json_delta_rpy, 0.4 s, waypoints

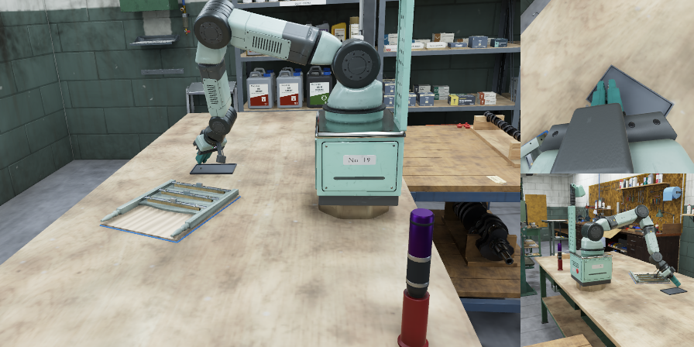R 497 -295 803, 49 -49 -72, -71 -71 -1, 8. Camera 80 1213 1284, 13 -93 -33, -99 -12 -5

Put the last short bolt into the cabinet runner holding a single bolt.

{"arm": {"position": {"x": -1.1, "y": 1.6, "z": -4.2}, "rotation": {"roll": -7.3, "pitch": -6.6, "yaw": 2.9}, "grip": 0.05}}
